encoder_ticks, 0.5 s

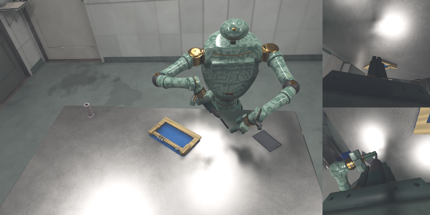R joints 90 54 -63 113 -109 86 58, 520 -144 236, 21 56 -80, -35 -72 -60, 35. L joints 91 17 -87 71 -87 75 -85, 559 -32 98, -17 -60 -78, 95 -31 3, 2. Torso joints 230. Base. Camera 1646 -252 1282, -74 -13 -66, -8 99 -11
3074,2658,1329,3338,813,3022,2711,35,3088,2246,1055,2854,1056,2901,1076,2,230,0,0,2048

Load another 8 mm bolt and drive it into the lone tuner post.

3067,2645,1323,3333,801,3012,2720,25,3088,2246,1055,2855,1055,2901,1077,3,230,0,0,2048
